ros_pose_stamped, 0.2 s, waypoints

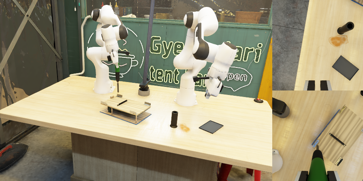R 304 -128 313, -9 26 -96, 93 36 2, 30. L 600 500 281, 4 -26 -96, -98 -18 0, 8. Camera 1814 462 717, -90 -27 -34, -29 96 3
right_pose: {position: {x: 0.3035, y: -0.1277, z: 0.3126}, orientation: {x: -0.558, y: -0.818, z: -0.084, w: 0.110}}
right_gripper: {position: 0.0303}
left_pose: {position: {x: 0.5996, y: 0.4999, z: 0.2807}, orientation: {x: 0.760, y: -0.636, z: 0.101, w: 0.086}}
left_gripper: {position: 0.0084}

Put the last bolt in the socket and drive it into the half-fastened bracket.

right_pose: {position: {x: 0.2910, y: -0.1326, z: 0.3071}, orientation: {x: -0.559, y: -0.819, z: -0.074, w: 0.104}}
right_gripper: {position: 0.0000}
left_pose: {position: {x: 0.6011, y: 0.5198, z: 0.2884}, orientation: {x: 0.759, y: -0.638, z: 0.098, w: 0.084}}
left_gripper: {position: 0.0092}
